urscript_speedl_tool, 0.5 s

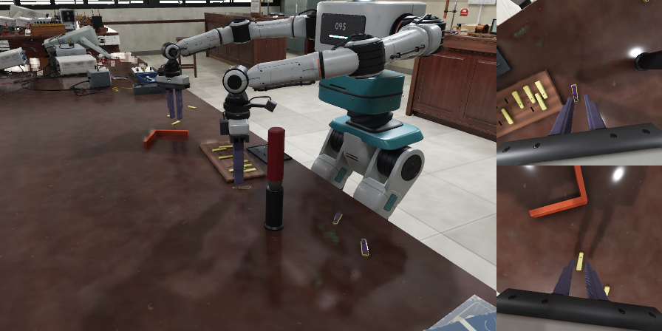R -300 454 1537, 0 100 0, -90 0 44, 27. L -27 444 935, 0 100 0, 10 0 -100, 27. Base. Camera 489, 0 40 91, 100 0 0

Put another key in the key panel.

speedl(in_tool([-0.011, 0.001, 0.038, 0.00, 0.00, 0.03]), a=5) # right
rq_move(202) # right
speedl(in_tool([0.000, 0.000, 0.000, 0.00, 0.00, 0.00]), a=5) # left
rq_move(202) # left
set_base([0.000, 0.000, 0.000])
